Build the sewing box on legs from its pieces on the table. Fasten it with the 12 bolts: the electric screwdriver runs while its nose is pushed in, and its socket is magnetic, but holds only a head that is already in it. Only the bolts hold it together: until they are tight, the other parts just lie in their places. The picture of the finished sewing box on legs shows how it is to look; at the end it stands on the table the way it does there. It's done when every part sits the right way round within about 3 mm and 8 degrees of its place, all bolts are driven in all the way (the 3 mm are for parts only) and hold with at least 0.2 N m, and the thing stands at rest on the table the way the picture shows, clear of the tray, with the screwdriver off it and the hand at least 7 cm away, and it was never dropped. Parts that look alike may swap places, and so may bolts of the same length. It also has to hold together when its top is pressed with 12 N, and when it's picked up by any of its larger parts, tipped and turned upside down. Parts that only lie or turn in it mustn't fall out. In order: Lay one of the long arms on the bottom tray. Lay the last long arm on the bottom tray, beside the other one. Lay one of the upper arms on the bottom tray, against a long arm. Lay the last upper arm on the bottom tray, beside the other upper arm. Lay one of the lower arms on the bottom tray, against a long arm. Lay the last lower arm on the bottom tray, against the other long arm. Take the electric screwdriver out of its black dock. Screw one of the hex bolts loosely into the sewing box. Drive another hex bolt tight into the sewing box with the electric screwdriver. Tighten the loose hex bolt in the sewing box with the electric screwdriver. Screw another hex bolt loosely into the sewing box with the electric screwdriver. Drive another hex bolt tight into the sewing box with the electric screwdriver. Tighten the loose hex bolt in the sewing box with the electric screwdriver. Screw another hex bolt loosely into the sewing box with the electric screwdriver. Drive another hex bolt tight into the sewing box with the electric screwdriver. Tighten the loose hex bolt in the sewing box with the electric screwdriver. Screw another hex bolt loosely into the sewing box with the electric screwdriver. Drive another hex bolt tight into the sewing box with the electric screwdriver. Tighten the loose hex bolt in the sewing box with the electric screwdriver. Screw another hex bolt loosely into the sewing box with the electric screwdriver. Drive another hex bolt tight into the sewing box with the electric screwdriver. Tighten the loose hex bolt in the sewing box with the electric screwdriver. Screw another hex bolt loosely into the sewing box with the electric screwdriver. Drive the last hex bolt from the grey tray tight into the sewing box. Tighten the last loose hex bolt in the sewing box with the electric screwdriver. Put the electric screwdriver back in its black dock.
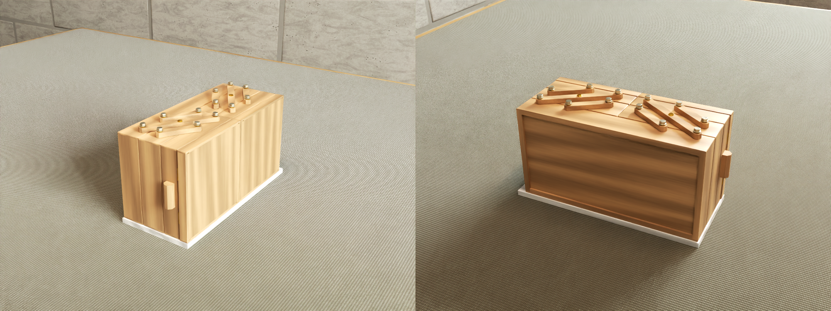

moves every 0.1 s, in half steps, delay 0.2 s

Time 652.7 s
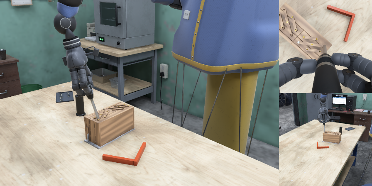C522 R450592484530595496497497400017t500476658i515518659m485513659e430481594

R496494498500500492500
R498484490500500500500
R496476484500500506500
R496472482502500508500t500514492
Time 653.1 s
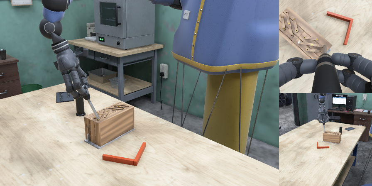C522 R448592483539592496496497400017t500476658i515518659m485513660e430482593

R496476486502500508500
R498484490500500506500
hold
hold
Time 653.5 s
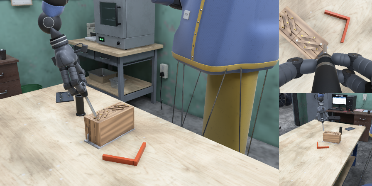C522 R446588480534594496496497400017t500476659i515518659m485513660e432478590

hold
hold
hold
Ri500487494
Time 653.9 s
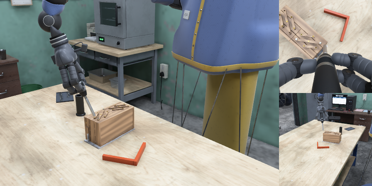C522 R446588480534594496496497400017t500476659i515518659m485513660e432478590

hold
hold
hold
hold
hold
hold
hold
Rm500494497
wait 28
Rm500493497
hold
hold
hold
hold
hold
hold
hold
hold
hold
hold
hold
hold
hold
hold
hold
hold
hold
hold
hold
hold
hold
hold
hold
hold
hold
Ri500488495
hold
hold
R510496508502504504500
R518494522502508510500e496488518
R525490534504510516500
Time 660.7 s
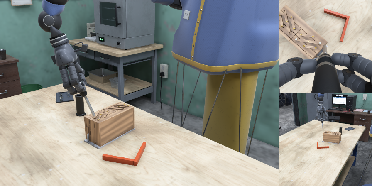C522 R447588480533594496495498400017t500476659i515518659m485513660e432478591

R531488542504512518500
R535490545504512520500
R533494546506514520500
R535494543506514520500
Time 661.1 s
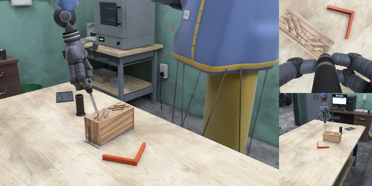C522 R452587489520598496487499401017t500476659i515518659m485513660e430474599

R535494543504514520500e504478514
R533494543504514518500
R531494538502512516500
R524498528502508512500
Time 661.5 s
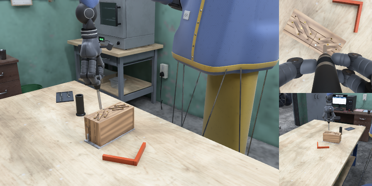C522 R460586500503600497475498403017t500476659i515518659m485513660e431469602

R516506516502504508500
R508508506502502504500
hold
hold
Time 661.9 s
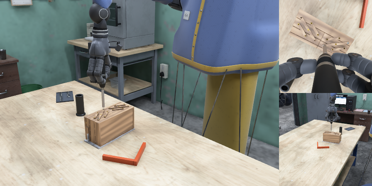C522 R462588503498600498472497404017t500476659i515518659m485513660e431468603

hold
hold
hold
hold
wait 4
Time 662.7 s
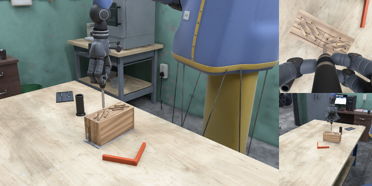C522 R462588503498600498472497404017t500476659i515518659m485513660e431468602

hold
hold
hold
hold
hold
hold
hold
hold
hold
hold
hold
hold
Rt500513493
hold
hold
hold
hold
hold
hold
hold
hold
hold
hold
Rm500493496
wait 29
R504500500
R504504502
R502506502
R502506500
hold
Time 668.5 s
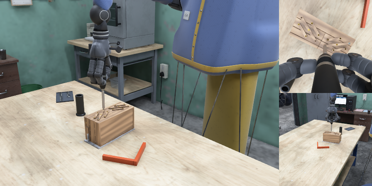C522 R462589504498600498472497404017t500476659i515518659m485513660e431469603

hold
hold
hold
R502496500m500492496
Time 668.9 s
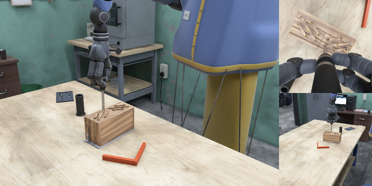C522 R462590504498600498472497404017t500476659i515518660m485513660e431469602

hold
hold
hold
hold
